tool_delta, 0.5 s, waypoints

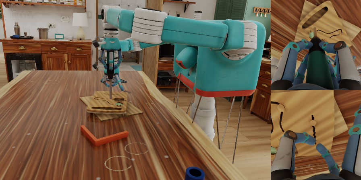R -113 334 1095, 0 100 1, 76 0 65, 7, tips 0 -10 111, 93 0 111, 0 10 111, -96 0 109. L -98 188 915, 0 100 5, -99 0 -15, 20, tips 0 17 122, 17 0 122, 0 -17 122, -18 0 122. Base. Camera 1166, 1 30 95, 100 -5 0

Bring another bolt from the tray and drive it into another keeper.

R585573502499500475501t500500500i503500497m500500500r500500500 L453501508500500500485t502476485i464495473m508537471r535498469 B500500500
